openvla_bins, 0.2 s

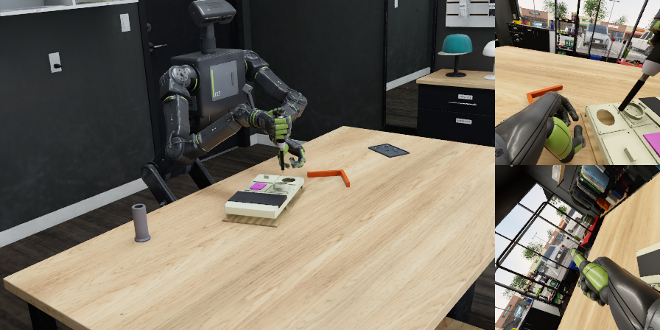R 162 -147 1828, 98 -5 -21, -16 45 -88, 0, tips 66 95 80, 22 39 76, 5 34 72, -11 33 71, -29 43 75. L 153 16 2019, -14 90 -42, -95 0 32, 1, tips 17 -35 106, 18 -59 107, 6 -43 74, -10 -40 66, -21 -39 59. Base. Camera 731, -6 -94 -32

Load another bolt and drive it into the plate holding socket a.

116 129 126 104 126 133 0 128 128 128 128 128 128 128 128 128 128 128 128 128 128 128 122 132 123 133 130 133 3 128 128 128 128 128 128 128 128 128 128 128 128 128 128 128 128 128 128
